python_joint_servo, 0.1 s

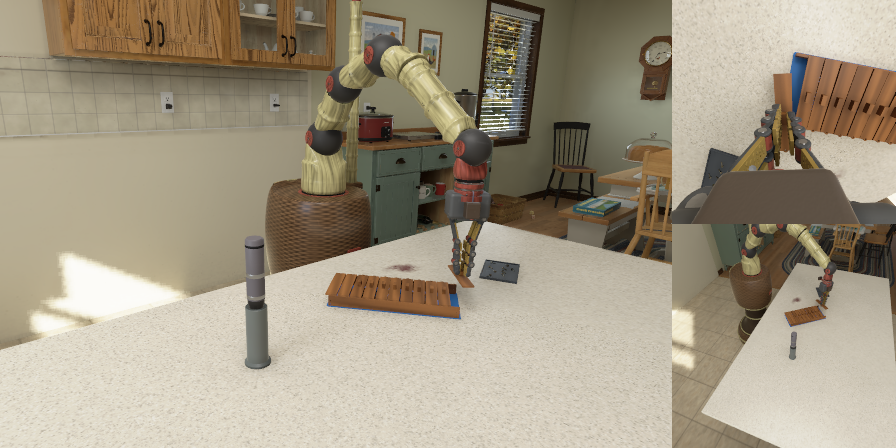R joints 13 37 24 65 1 54 27, 726 -153 88, 0 1 -100, -64 -77 0, 7. Torso joints 154. Base. Camera 1307 -1064 474, -72 64 -27, 66 75 2
arm.servo_j([0.220, 0.637, 0.423, 1.134, 0.009, 0.948, 0.467])
arm.gripper.move(0.007)
torso.move(0.154)
base.move(0.000, 0.000, 0.000)

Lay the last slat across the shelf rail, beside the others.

arm.servo_j([0.254, 0.704, 0.399, 1.068, 0.001, 0.967, 0.586])
arm.gripper.move(0.005)
